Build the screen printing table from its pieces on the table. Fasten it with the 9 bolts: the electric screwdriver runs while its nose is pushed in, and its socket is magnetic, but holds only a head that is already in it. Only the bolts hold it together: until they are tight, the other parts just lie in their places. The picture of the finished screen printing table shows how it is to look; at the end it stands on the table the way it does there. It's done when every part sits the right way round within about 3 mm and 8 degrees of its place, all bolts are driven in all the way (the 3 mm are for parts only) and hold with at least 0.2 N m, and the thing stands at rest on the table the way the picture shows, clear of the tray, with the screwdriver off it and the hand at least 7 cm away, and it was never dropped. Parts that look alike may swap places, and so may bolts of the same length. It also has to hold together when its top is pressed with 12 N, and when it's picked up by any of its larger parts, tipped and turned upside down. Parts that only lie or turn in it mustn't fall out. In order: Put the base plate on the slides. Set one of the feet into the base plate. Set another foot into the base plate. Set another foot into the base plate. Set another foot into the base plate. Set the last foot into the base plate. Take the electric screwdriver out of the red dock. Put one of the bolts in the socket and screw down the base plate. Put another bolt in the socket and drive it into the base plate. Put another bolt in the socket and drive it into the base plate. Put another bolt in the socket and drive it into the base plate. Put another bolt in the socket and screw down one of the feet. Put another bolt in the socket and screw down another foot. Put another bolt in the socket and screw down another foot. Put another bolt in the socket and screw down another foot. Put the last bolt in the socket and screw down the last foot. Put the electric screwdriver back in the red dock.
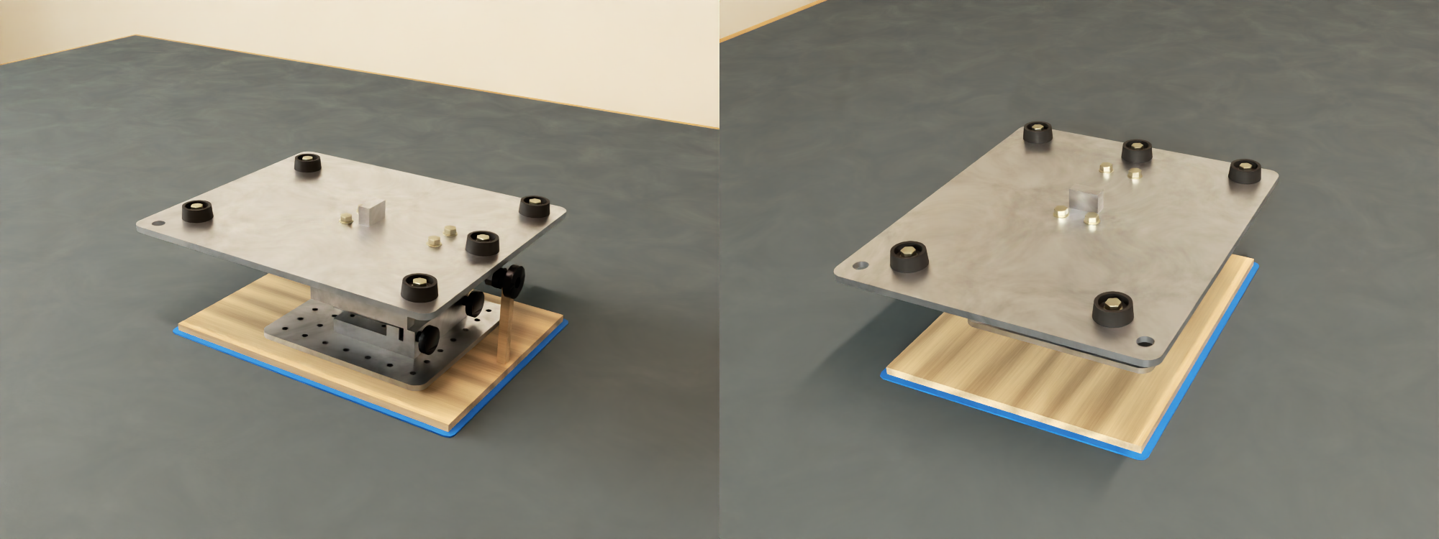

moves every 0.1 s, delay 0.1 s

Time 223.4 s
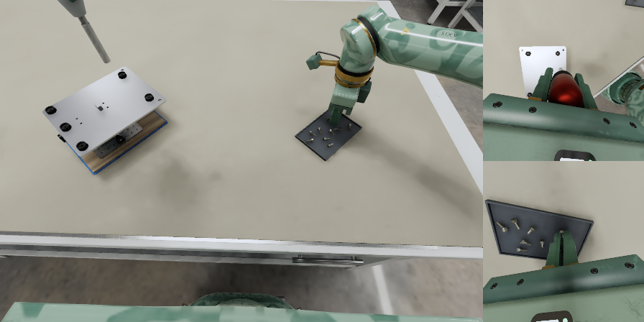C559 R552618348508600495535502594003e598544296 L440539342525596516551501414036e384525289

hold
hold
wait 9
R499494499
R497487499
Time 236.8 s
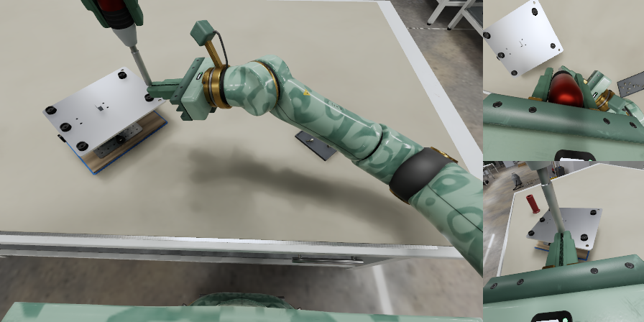C559 R448574335407528524524497597003e568580293 L454547339499595530600500504036e392510291

hold
L501498499500502500500
L500498499
hold
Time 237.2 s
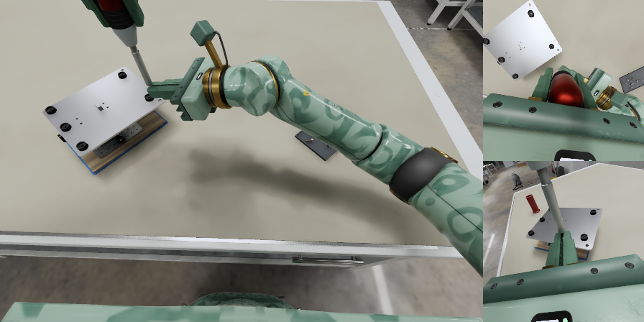C559 R448574335407528524524497597003e568581293 L455547339500595530600500497036e391511291

hold
hold
Le501469485
Re499502498
hold
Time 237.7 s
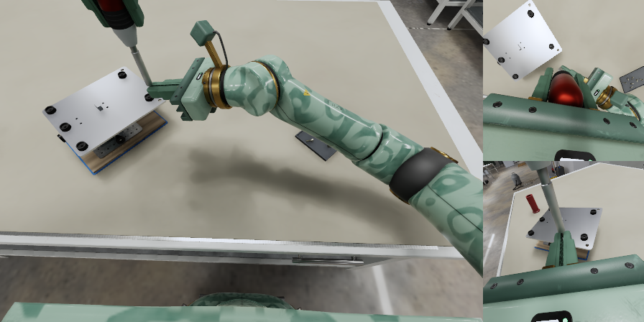C559 R448574335407528524524497597003e568581293 L455547339501595530600500497036e392506289

hold
hold
hold
hold
